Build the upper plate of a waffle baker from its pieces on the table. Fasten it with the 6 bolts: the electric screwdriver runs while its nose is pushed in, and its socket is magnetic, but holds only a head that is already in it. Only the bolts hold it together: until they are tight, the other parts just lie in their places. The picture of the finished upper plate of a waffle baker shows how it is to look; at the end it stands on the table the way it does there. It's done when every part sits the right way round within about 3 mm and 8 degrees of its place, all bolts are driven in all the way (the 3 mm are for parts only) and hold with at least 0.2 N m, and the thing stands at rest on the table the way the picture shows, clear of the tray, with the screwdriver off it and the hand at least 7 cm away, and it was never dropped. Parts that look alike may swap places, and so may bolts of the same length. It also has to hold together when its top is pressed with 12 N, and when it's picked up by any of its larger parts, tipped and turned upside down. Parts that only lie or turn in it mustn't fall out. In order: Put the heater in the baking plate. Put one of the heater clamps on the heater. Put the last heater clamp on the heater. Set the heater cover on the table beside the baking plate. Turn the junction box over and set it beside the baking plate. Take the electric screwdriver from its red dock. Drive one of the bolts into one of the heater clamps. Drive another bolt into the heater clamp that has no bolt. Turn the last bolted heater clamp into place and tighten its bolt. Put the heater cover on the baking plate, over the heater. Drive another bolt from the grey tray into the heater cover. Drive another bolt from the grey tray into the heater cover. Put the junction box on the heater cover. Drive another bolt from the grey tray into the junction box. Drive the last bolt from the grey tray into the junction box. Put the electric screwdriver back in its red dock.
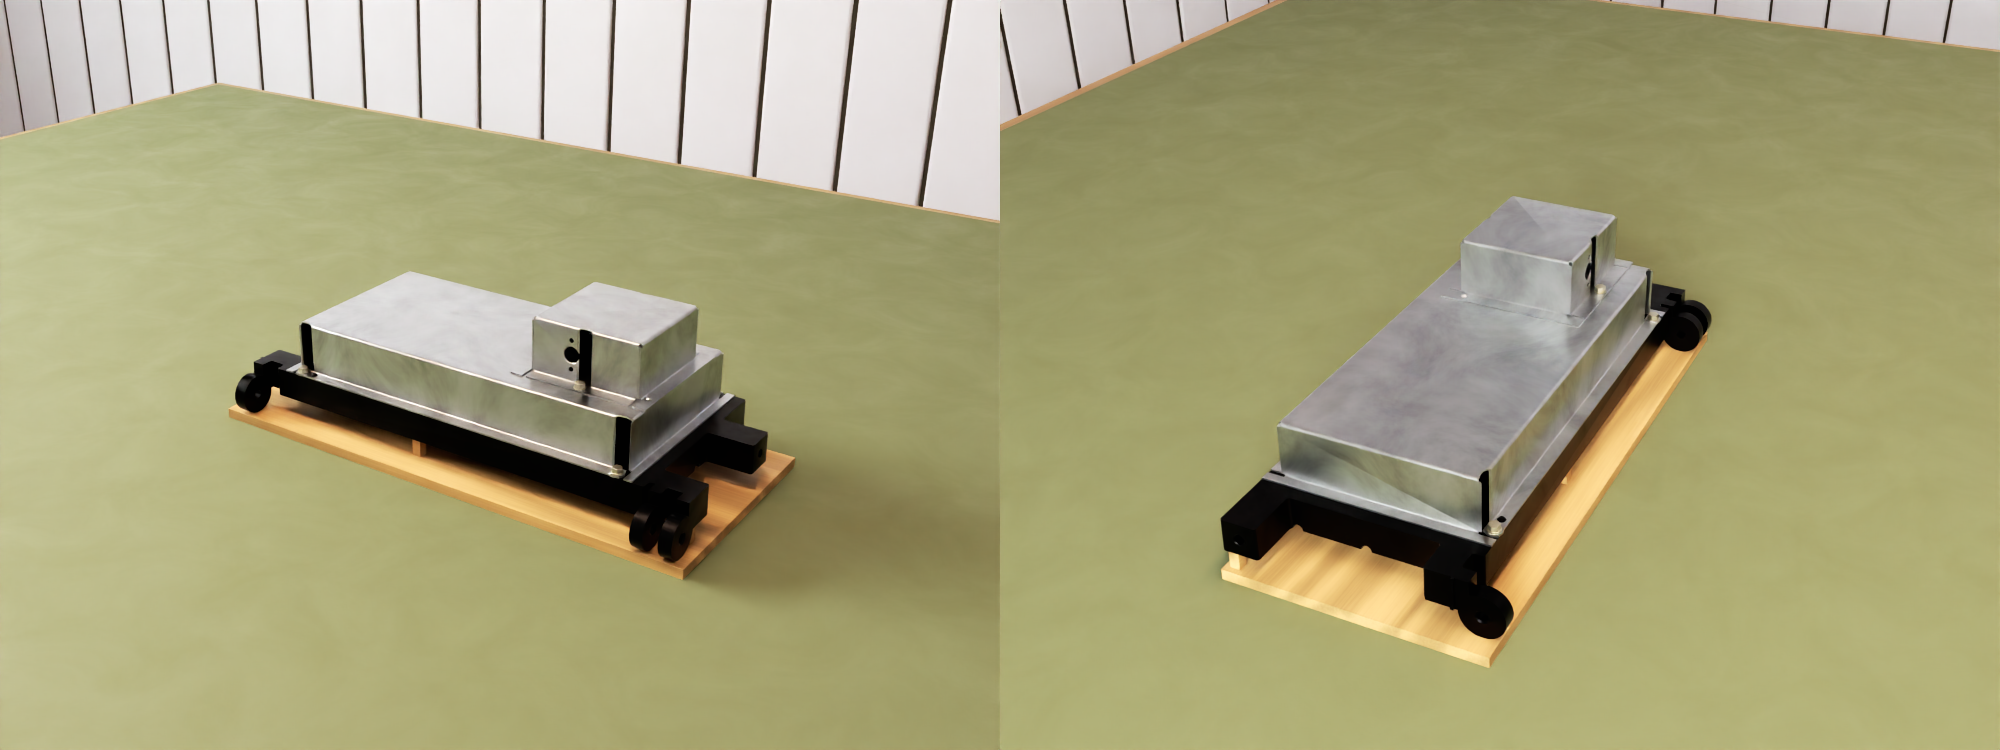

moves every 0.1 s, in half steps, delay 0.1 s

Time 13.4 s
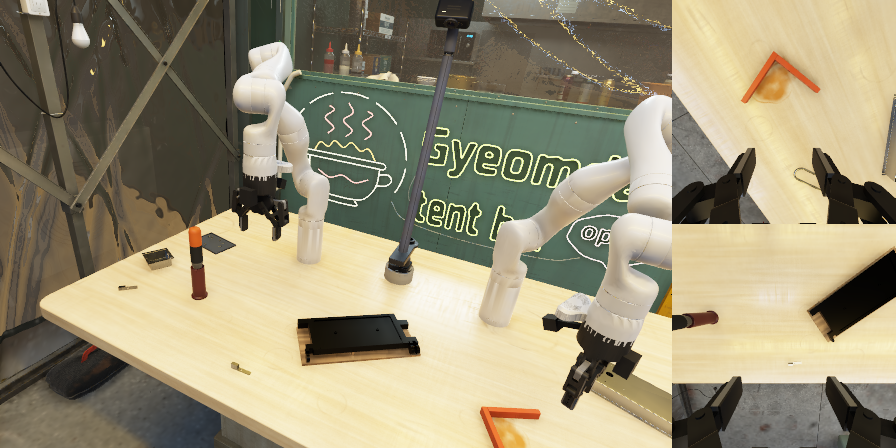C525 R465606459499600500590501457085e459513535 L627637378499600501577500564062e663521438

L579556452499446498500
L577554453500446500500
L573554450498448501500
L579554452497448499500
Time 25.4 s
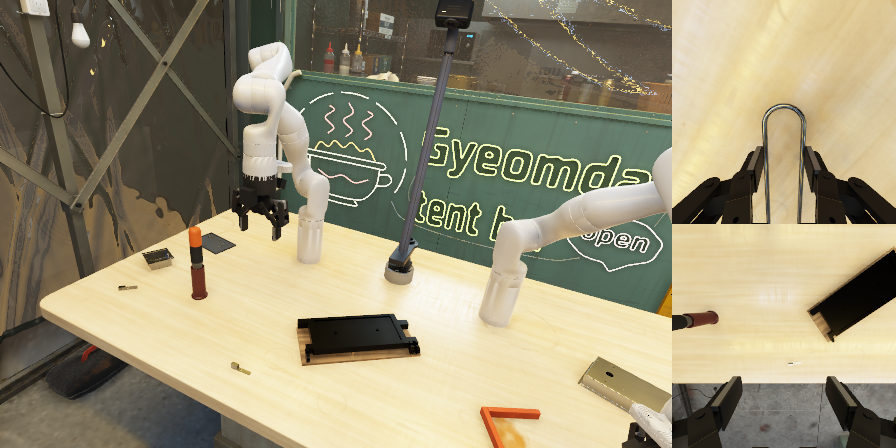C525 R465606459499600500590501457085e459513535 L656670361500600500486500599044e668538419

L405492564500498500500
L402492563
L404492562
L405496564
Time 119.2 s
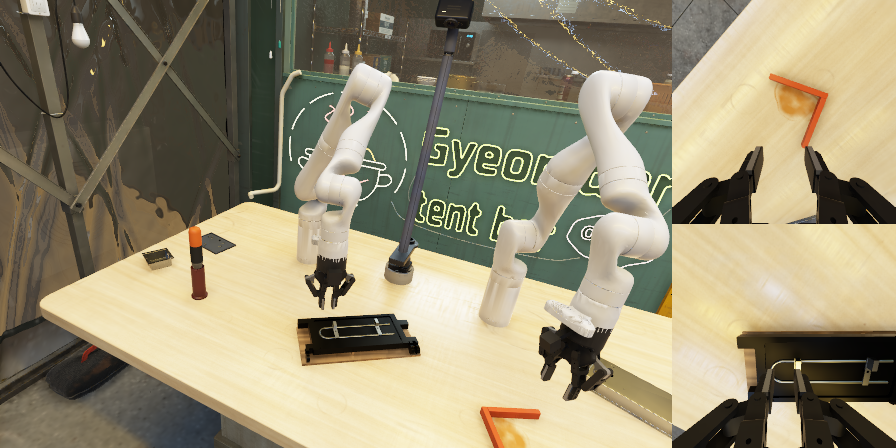C525 R507653460499600500598501519022e524521516 L625641387488599490465505593047e646511454

R396464539 L606522496492486511500
R396464539 L608520504494488510500
R394466540 L608520511495488512500
R397466540500500500500 L601520517495488512494
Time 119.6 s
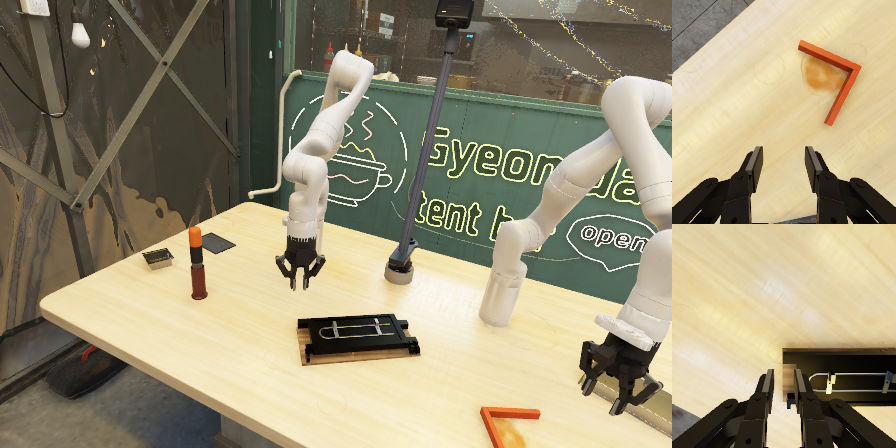C525 R486645469499600499598501519022e512514522 L648646386482597484456506589046e659513454

R398468542 L590522530497488511500
R403466539 L574522547496488509500
R411470538 L561522569496488509500
R424474531 L548518588496490509500
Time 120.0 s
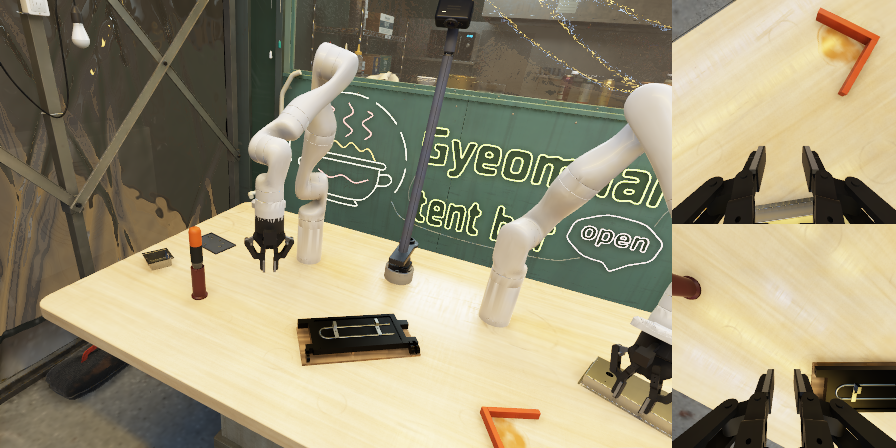C525 R465638477500600499598500519022e502511528 L667650392476595479447505585040e673515458

R446482522 L542516598496490509500
R465486511 L540516601497490511500
R485494506 L534520604497490511500
L532520600497490511500
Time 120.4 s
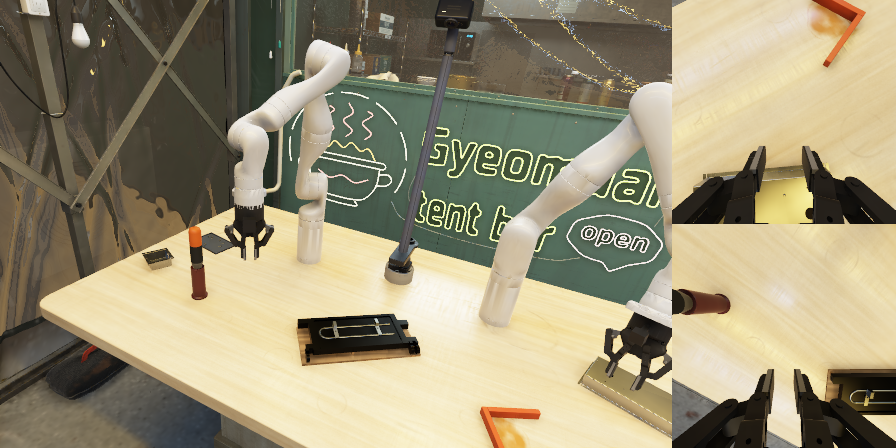C525 R453634482500600499598500519022e497510530 L677654411471592474441504581040e682515471

L528518592498490510500
L525514577499492507500
R500500500 L518512556501494506500
L513508534
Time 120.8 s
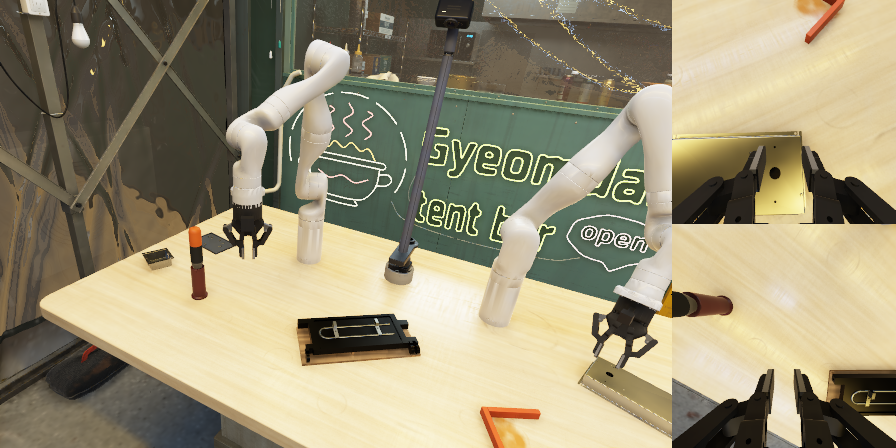C525 R452634482500600499598501519022e497510530 L683658431467590470435502576040e690516484

L506504515501500502500
hold
hold
hold
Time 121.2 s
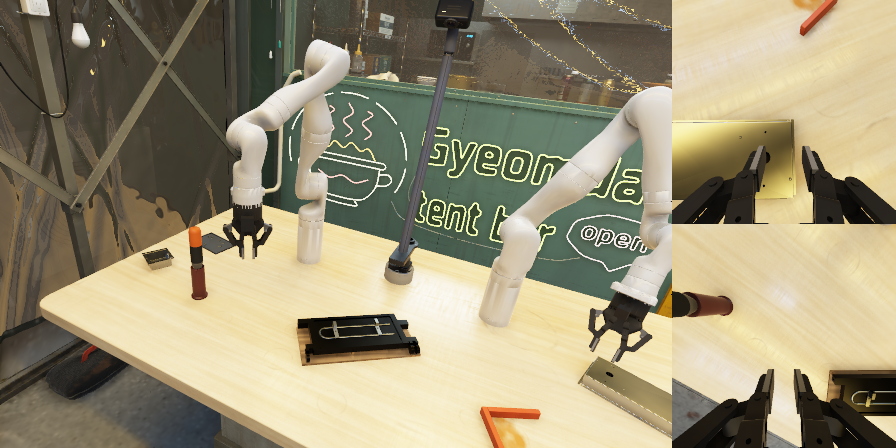C525 R452634482499600499598501519022e497510530 L684659435466589469434501575040e692517486

hold
hold
L500500500
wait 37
L503504501496500505500
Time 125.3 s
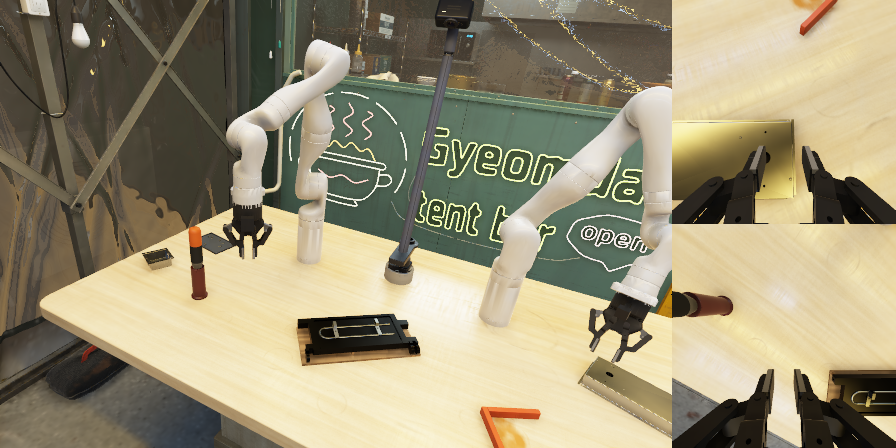C525 R452634482499600499598501519022e497510530 L684659435466589470435501576040e692517486

L504508500489498510500
L505518502484498517500
L505526502481500524500
L506530503479500525500
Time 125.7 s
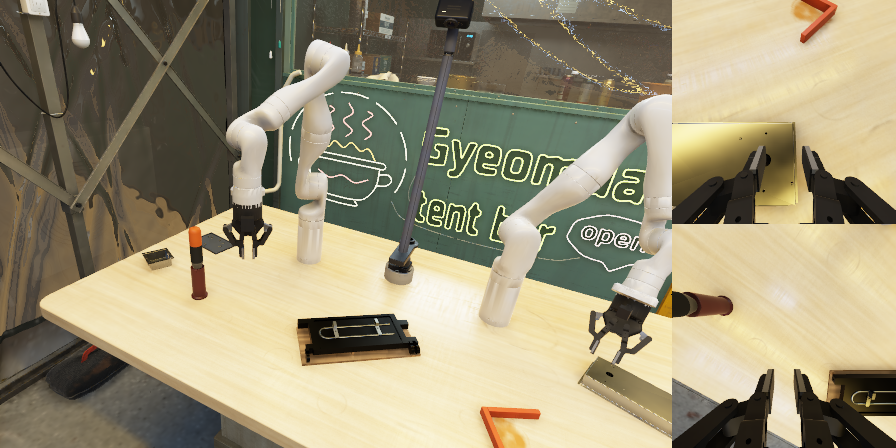C525 R452634482499600499598501519022e497510530 L685660435460585464434501575040e699522491

L505530502480500522500
L503524501486500516500
L500516500493500508500
L500508500
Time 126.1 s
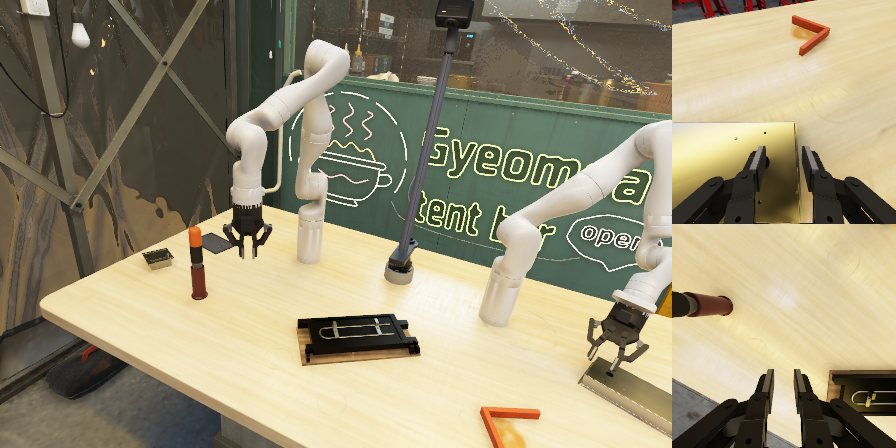C525 R452634482499600499598501519022e497510530 L686666436447571454434500575040e717537500

L500504500
hold
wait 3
L500502500
L500504500
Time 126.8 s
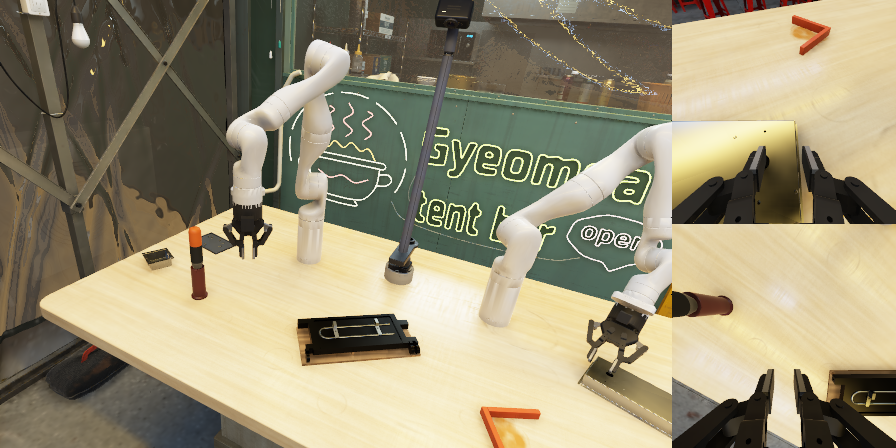C525 R452634482499600499598501519022e497510530 L686667436447571453434501575040e718539501

L500506500
L500506500
L500508500
L502508499
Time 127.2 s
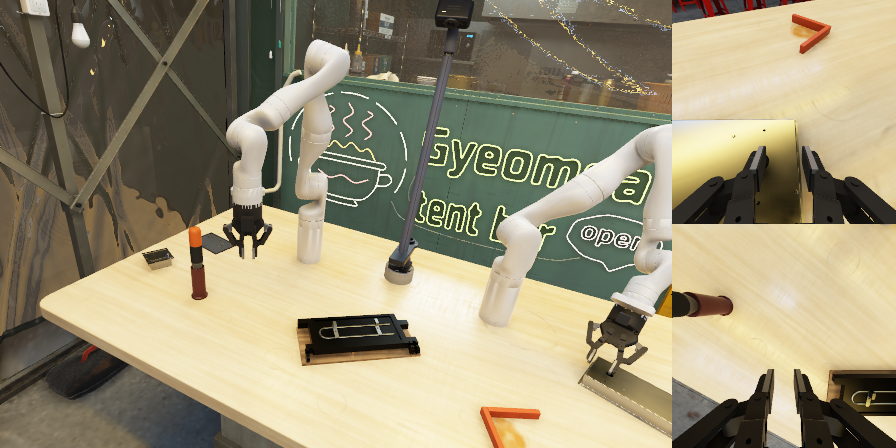C525 R452634482499600499598501519022e497510530 L686668436447571453434501575040e719540501

L500500500
L502500499
hold
hold
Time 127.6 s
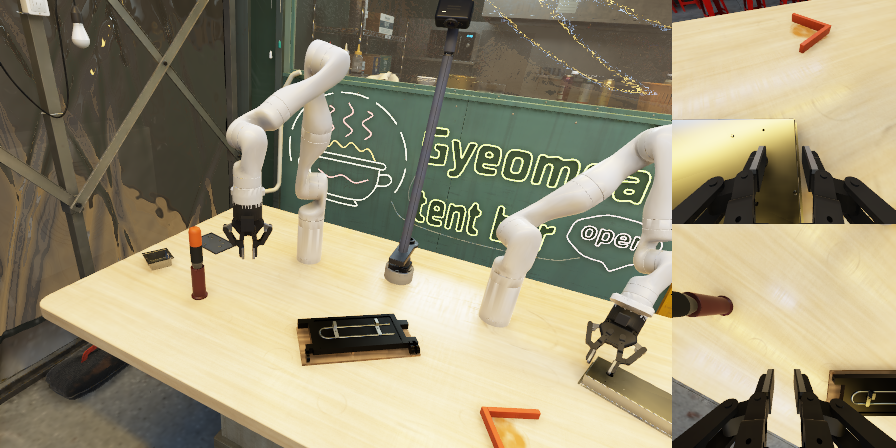C525 R452634482499600499598501519022e497510530 L686669436447571453434501575040e719540501

hold
hold
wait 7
L502500499498500501460
hold
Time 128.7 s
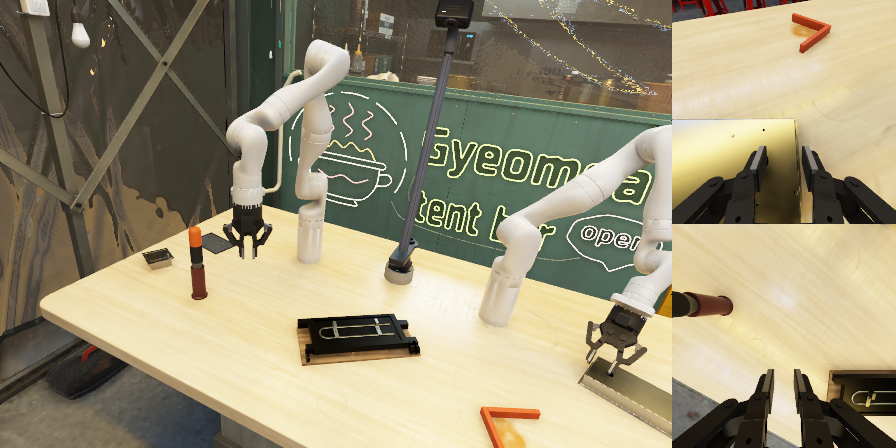C525 R452634482499600499598501519022e497510530 L686669436447571453434501575040e719540501

hold
hold
hold
hold
